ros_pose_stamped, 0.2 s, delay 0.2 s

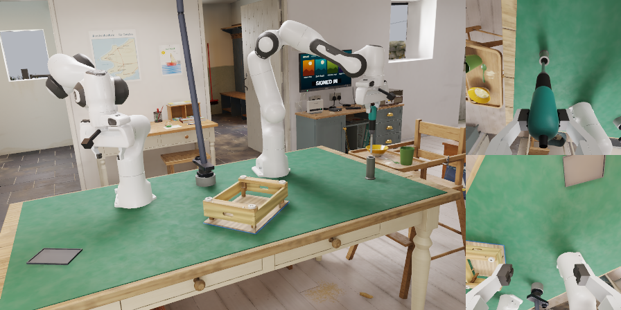R 400 -470 319, 0 0 -100, -71 -71 0, 78. L 379 703 334, -1 0 -100, 20 -98 0, 35. Camera 1746 -580 650, -89 37 -27, 40 91 -6
right_pose: {position: {x: 0.3999, y: -0.4703, z: 0.3186}, orientation: {x: 0.924, y: -0.382, z: 0.001, w: 0.000}}
right_gripper: {position: 0.0777}
left_pose: {position: {x: 0.3792, y: 0.7032, z: 0.3336}, orientation: {x: 0.995, y: 0.101, z: -0.005, w: 0.000}}
left_gripper: {position: 0.0345}

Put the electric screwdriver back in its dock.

right_pose: {position: {x: 0.3998, y: -0.4705, z: 0.3186}, orientation: {x: 0.924, y: -0.382, z: 0.001, w: 0.000}}
left_pose: {position: {x: 0.3816, y: 0.7007, z: 0.3052}, orientation: {x: 0.995, y: 0.101, z: -0.005, w: 0.000}}
left_gripper: {position: 0.0247}
